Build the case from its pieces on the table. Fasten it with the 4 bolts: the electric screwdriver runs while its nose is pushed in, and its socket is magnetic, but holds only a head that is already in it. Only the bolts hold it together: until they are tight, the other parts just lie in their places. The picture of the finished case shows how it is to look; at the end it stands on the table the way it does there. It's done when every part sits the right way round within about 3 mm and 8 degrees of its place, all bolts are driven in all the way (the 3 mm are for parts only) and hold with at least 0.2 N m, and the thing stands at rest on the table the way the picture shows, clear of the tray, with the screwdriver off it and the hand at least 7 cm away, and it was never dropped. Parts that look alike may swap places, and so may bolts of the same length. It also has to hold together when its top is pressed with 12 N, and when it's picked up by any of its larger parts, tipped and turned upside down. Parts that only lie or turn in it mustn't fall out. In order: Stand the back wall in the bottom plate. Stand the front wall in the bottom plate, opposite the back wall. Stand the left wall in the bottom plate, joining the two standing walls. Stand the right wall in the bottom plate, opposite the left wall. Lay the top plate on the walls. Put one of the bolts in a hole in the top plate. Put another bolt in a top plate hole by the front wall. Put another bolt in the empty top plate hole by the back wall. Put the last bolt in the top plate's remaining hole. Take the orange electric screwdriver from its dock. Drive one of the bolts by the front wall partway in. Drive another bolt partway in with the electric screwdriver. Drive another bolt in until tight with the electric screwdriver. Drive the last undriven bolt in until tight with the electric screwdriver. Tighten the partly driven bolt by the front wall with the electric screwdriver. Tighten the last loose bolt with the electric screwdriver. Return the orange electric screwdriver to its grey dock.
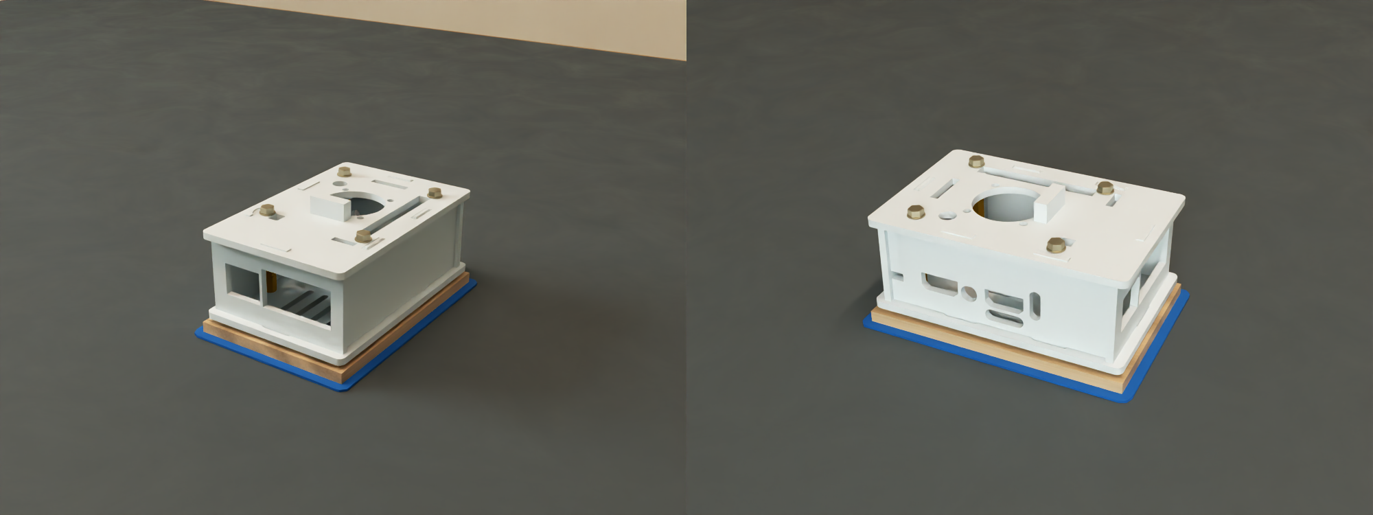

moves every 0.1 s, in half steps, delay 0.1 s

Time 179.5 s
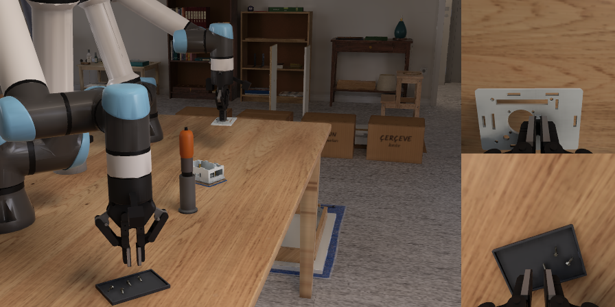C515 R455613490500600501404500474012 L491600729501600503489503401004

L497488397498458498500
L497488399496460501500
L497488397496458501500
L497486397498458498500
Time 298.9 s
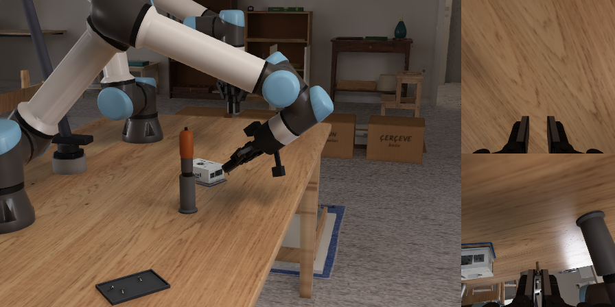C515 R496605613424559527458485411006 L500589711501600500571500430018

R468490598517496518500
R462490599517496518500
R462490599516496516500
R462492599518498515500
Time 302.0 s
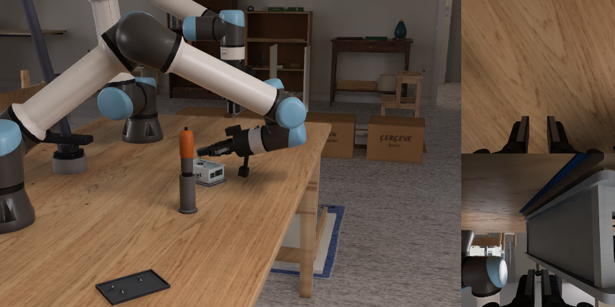C515 R477611662410528533466499406006 L500589711501600500571500430018

hold
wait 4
R500502500
R502504500
R502506500
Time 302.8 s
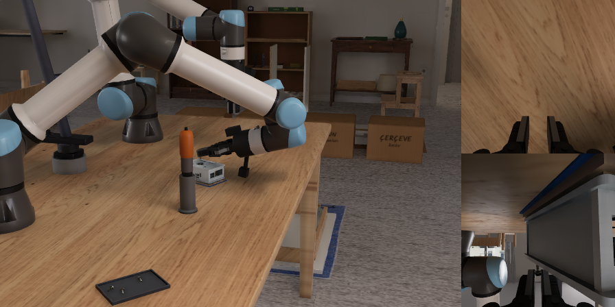C515 R477611662410528533466499406006 L500589711501600500571500430018

R500506500
hold
R498502502
R496502503
hold
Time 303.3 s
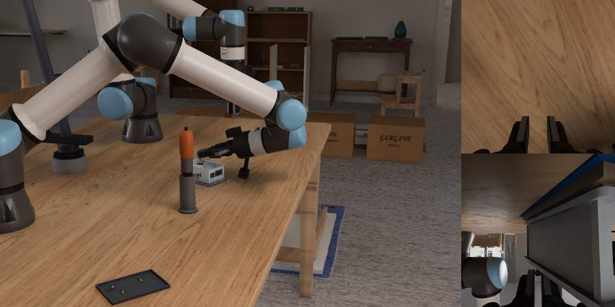C515 R477612662410527533466499406006 L500589711501600500571500430018

hold
R502502500
hold
hold
hold
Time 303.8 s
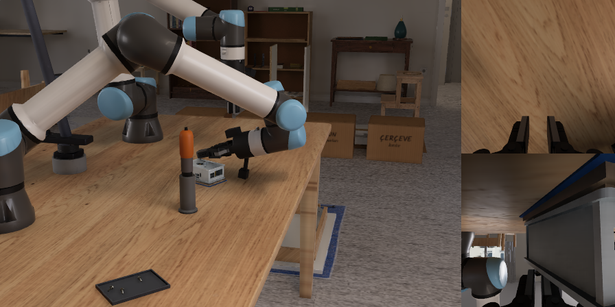C515 R477612662410527533466499406006 L500589711501600500571500430018

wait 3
R500502500
hold
R500502500
R500502500
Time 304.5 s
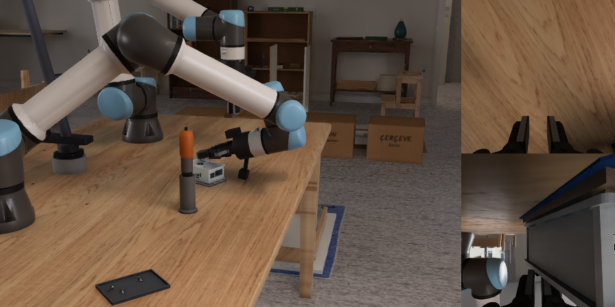C515 R477613662410528533466499406006 L500589711501600500571500430018

hold
hold
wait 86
R500500500500500500515
R500500500500500500507
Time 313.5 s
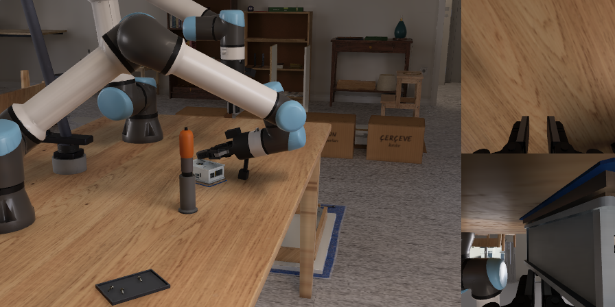C515 R477613662410528533466499406006 L500589711501600500571500430018

hold
hold
hold
R500496500
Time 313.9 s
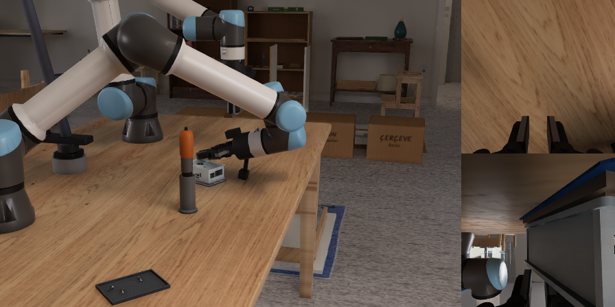C515 R477613662410528533466499406013 L500589711501600500571500430018

R502486498
R505476495
R513468490500500498503
R521462479500500498503
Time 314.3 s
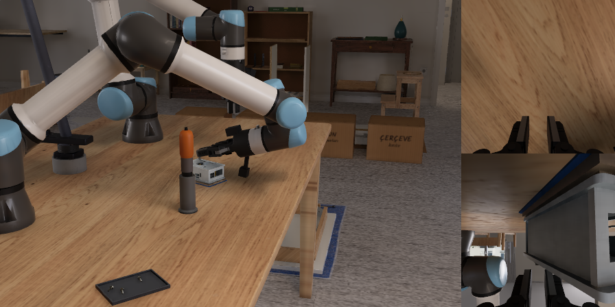C515 R478610662410528533466499406013 L500589711501600500571500430018

R531464463499500496495
R538474446497500492500
R542486431494500487500
R544496417494498485500
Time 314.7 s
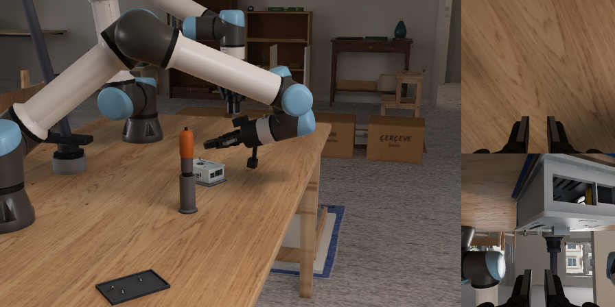C515 R486603652411533532465500406012 L500589711501600500571500430018

R545504406494498485500
R544508402493500483500
R543508407493500483500
R543508405493498481500
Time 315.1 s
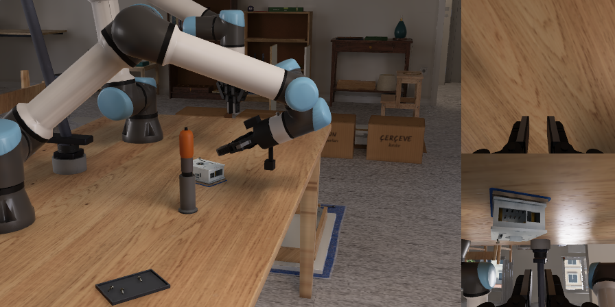C515 R495603632416545531465500406012 L500589711501600500571499430018

R532508404493498481500
R518508402493500481500
R500508403493500481500
R481508402491498479500
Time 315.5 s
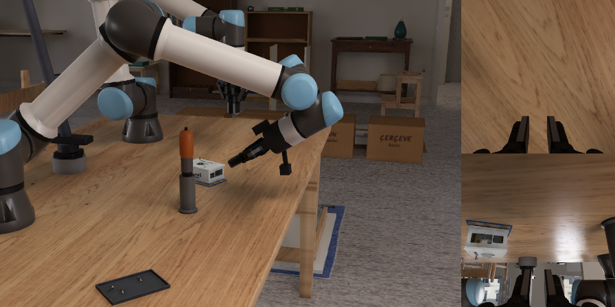C515 R501605610423557529465500406012 L500589711501600500571499430018

R470506405491498477500
R465504402491500477500
R464504404491500477500
R461506403491498477500
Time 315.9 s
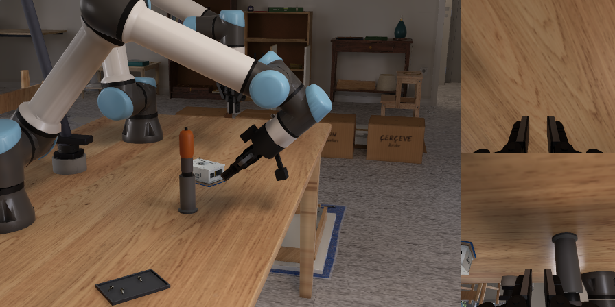C515 R495607589433570525465501406012 L500589711501600500571499430018

R461506403491498479500
R461504403491498479500
R461504401491498477500
R459506399491500477500
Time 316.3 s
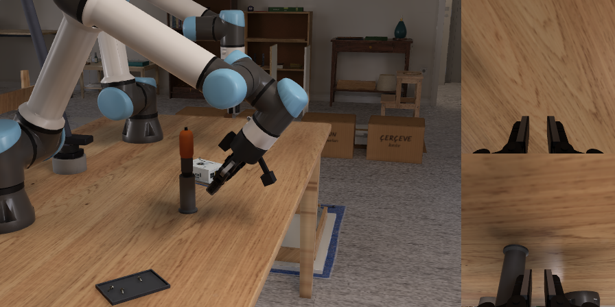C515 R487608568445581521466501406012 L500589711501600500571499430018

R459508399491500479500
R462506405491498479500
R461506403491498477500
R461506403491498477500
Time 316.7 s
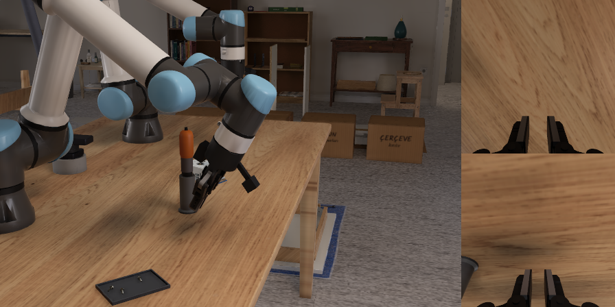C515 R478610546459590516466501406012 L500589711501600500571499430018

R461506401491500479500
R461506401491500479500
R459506401491498479500
R457506401491498479500
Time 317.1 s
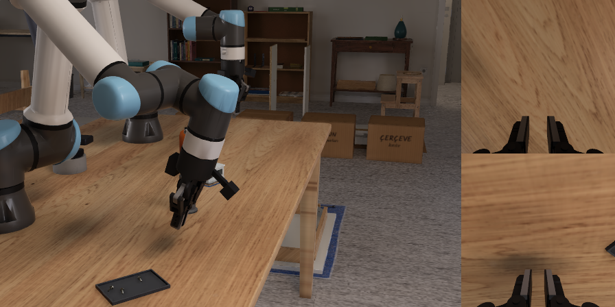C515 R470611524474596511466502406012 L500589711501600500571499430018

R457508401491500479500
R457508401491500479500
R460504409489500479500
R466502420491500483500
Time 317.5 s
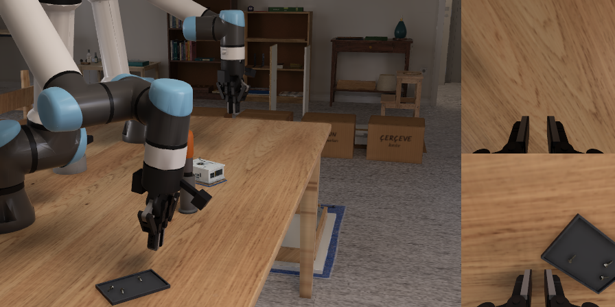C515 R462613505488599506466502406012 L500589711501600500571499430018

R474502435494500487500
R483502456495500491500
R490502473495500495500
hold
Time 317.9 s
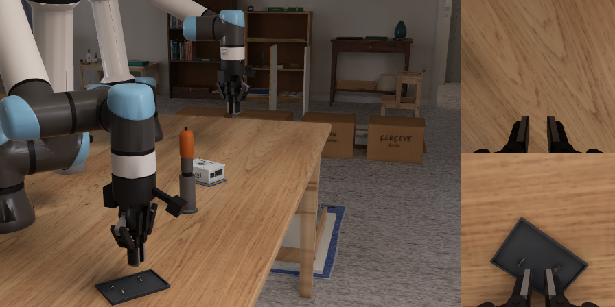C515 R456613490499600502466501406012 L500589711501600500571499430018

hold
hold
hold
R500500500
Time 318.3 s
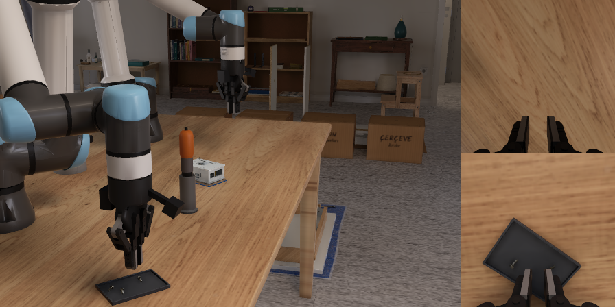C515 R455613489499600501466501406012 L500589711501600500571500430018

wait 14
R500500502500506498500
R501502506500516498500
R500508512500528500500
R501510518500540500500
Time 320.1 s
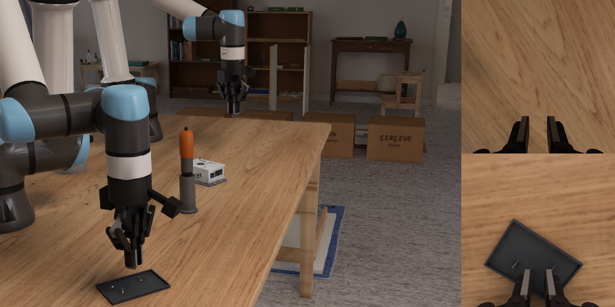C515 R456614490500600501458501409012 L500589711501600500571500430018

R501512522500552500500
R500514526500558500500
R500514526500552500500
R501512522500546500500
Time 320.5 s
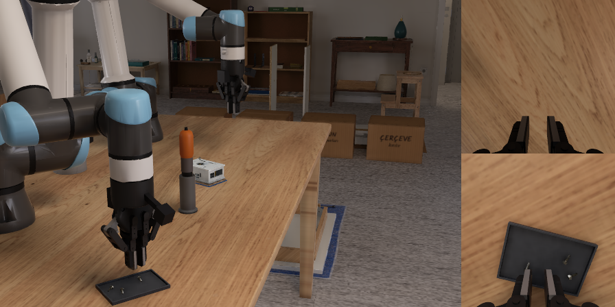C515 R455617495500600501427500432012 L500589711501600500571500430018

R500510516500534500500
R501506508500520500500
R501502504500510500500
hold
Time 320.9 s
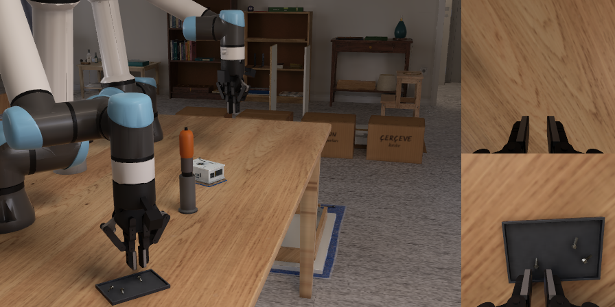C515 R456618498500600501414500450012 L500589711501600500571500430018

hold
hold
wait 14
R500502500500498500500
R500506502500496500500
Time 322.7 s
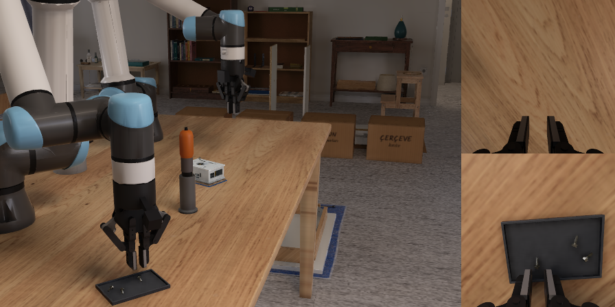C515 R456619498500600501414500450012 L500589711501600500571500430018

R499510504502494500500
R497516507502492500500
R497520507500492500500
R497520507500494500500
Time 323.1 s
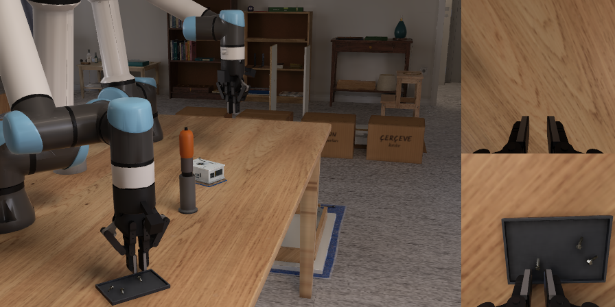C515 R455622500500600501416501445012 L500589711501600500571500430018

R499516504500496500500
R500512502
R500510500
R500506500
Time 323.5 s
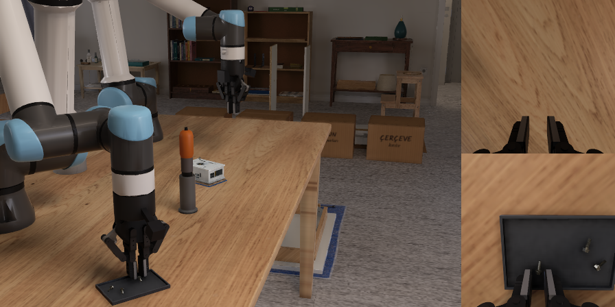C515 R455625500500600501417501444012 L500589711501600500571500430018

R500504500
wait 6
R500502500500500500494
hold
hold
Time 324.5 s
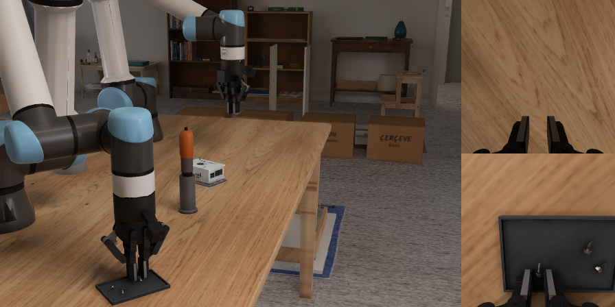C515 R455625500500600501417500444006 L500589711501600500571500430018

R500502500500500500497
hold
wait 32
R500498500
R500492500
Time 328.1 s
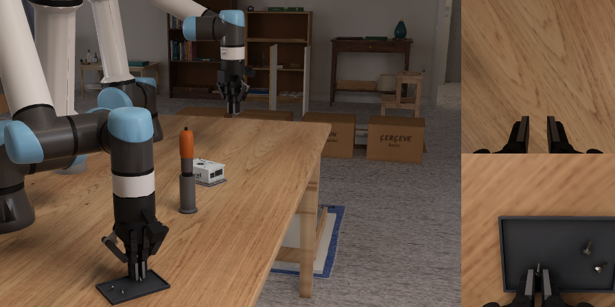C515 R455625500500600501417500444006 L500589711501600500571500430018

R503484504
R506478511500498502500
R512474525503496506500
R519474544507496509500
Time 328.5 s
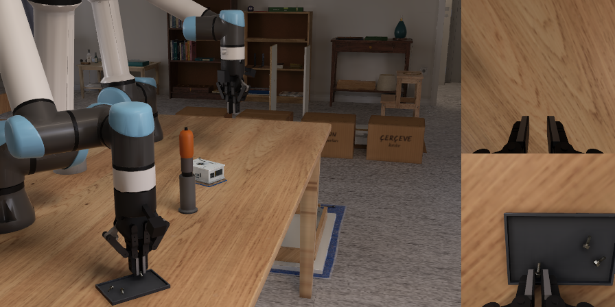C515 R456621502499600502418500443006 L500589711501600500571500430018

R527476563510496513500
R538480579511492517500
R541484587511492521500
R542486593513492520500
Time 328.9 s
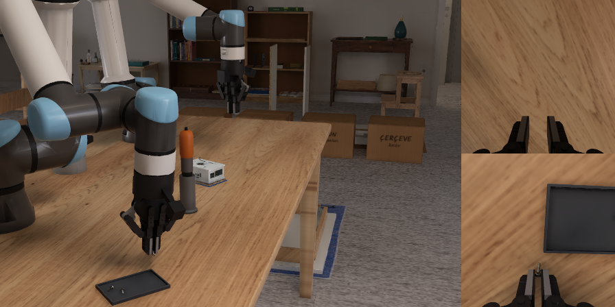C515 R462617517488599508421495439006 L500589711501600500571500430018

R542486593515492520500
R542488591517492520500
R541488589517492518500
R540488591517492518500
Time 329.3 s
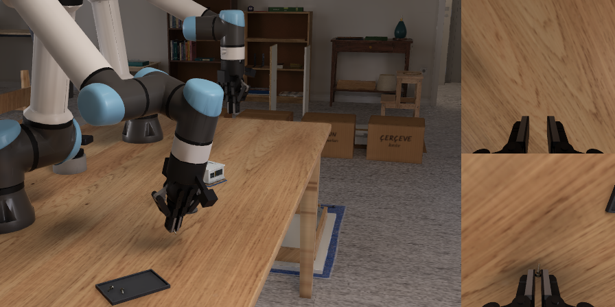C515 R471614536472595516426490434006 L500589711501600500571500430018

R542486593517492520500
R542486595517492518500
R542486595517494518500
R544486595517494520500
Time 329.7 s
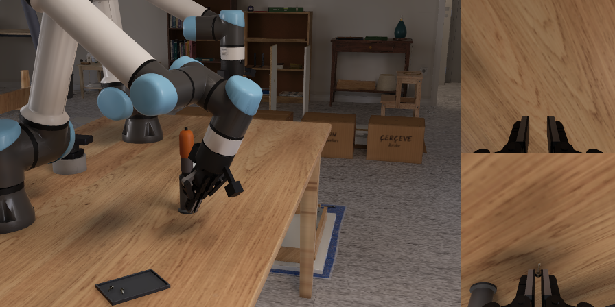C515 R480610557459588524432487428006 L500589711501600500571500430018

R544488593517494520500
R542490593519494517500
R543488597519494517500
R544486595519494517500
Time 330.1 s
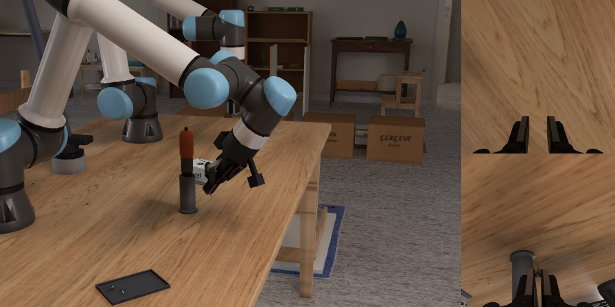C515 R489607577446578531438487423006 L500589711501600500571500430018

R542484593519494517500
R540486591519496517500
R530488591519496517500
R515490591519496517500
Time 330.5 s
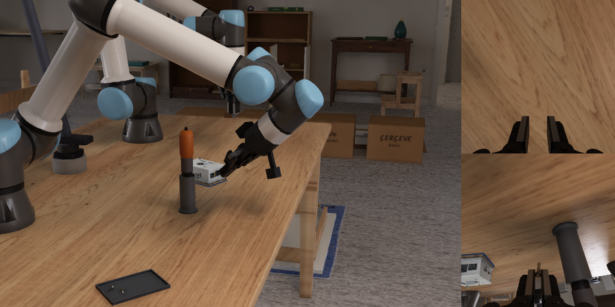C515 R497603597435567537443489419006 L500589711501600500571500430018

R499490591519496517500
R481492592518498515500
R467492590518498513500
R455490592516498514500
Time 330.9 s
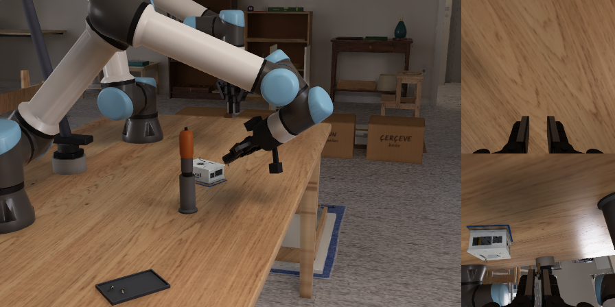C515 R495601617427554542447493416006 L500589711501600500571500430018

R451490590516498514500
R453488590516498514500
R456490583514498514500
R462496570514498512500
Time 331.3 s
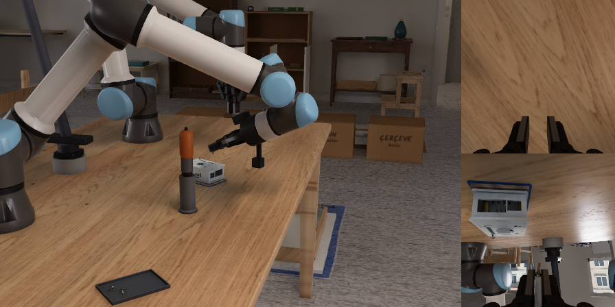C515 R485598637421541545450497414006 L500589711501600500571500430018

R470508555511500508500
R479520537509500507500
R487528522
R495532509
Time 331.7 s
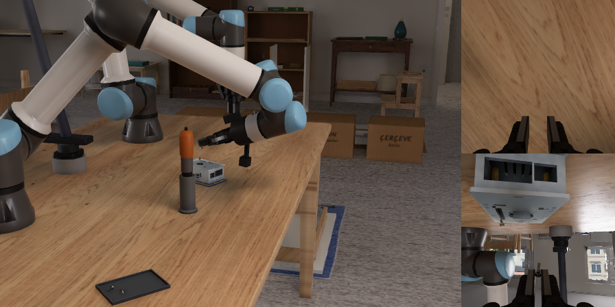C515 R479601647418533546451500413006 L500589711501600500571500430018

R498528502
R500520500
R500508500
R500504500
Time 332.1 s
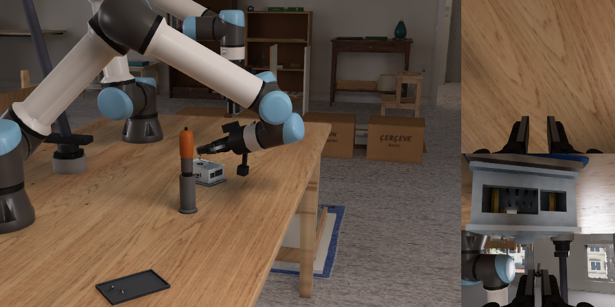C515 R478606648418532547451500413006 L500589711501600500571499430018

hold
hold
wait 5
R498502500
R494504503
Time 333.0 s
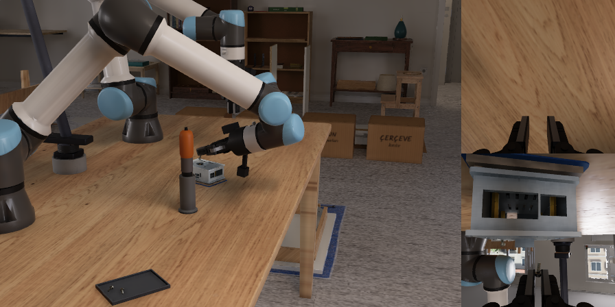C515 R478606648418533547450500413006 L500589711501600500571500430018

R489504506
R485506508
R483508509
R481510509
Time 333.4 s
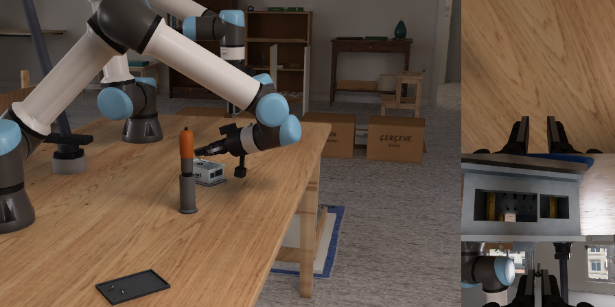C515 R476608650418532547450500413006 L500589711501600500571500430018

R479510511
R479510511
R481508509
R487508508
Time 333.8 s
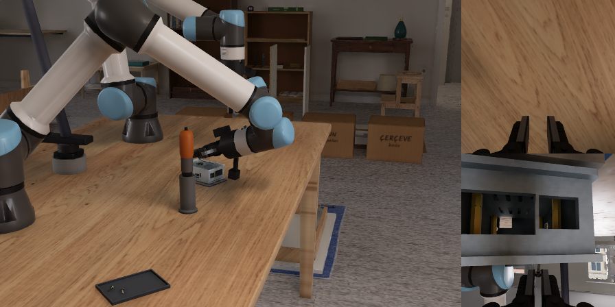C515 R471610652418532547450500413006 L500589711501600500571500430018

R491506505
R494502503
R498500502
hold
